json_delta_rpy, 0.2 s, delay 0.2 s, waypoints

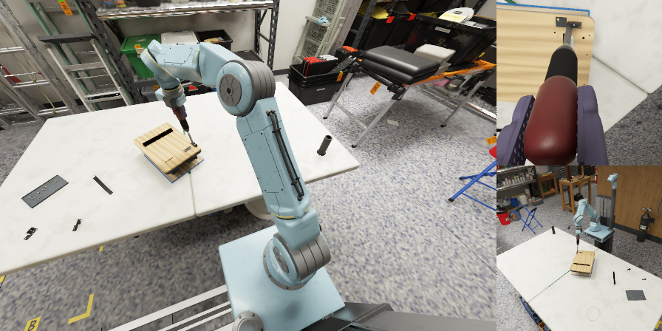R 626 209 291, 8 -5 -100, -70 -71 -2, 34. Base. Camera 11 159 673, 59 -21 -78, -34 -94 0

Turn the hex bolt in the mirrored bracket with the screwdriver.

{"arm": {"position": {"x": 0.0, "y": 0.5, "z": -0.4}, "rotation": {"roll": 0.3, "pitch": 0.2, "yaw": 0.0}, "grip": 0.35}, "base": {"forward": -0.1, "left": 0.4, "turn_left": 0.0}}
